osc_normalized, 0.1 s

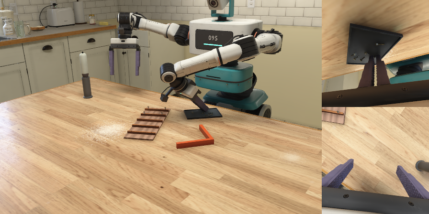R 424 -328 888, 21 11 -97, 46 -89 0, 117. L 365 96 780, -66 22 -72, -31 -95 0, 6. Base. Camera 1455 799 1275, -71 -62 -35, -65 76 -3

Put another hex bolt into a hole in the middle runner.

[0.000, 0.000, 0.000, 0.000, 0.000, 0.000, -0.84, 0.000, 0.000, 0.000, 0.000, 0.000, 0.000, 0.92, 0.000, 0.000, 0.000]
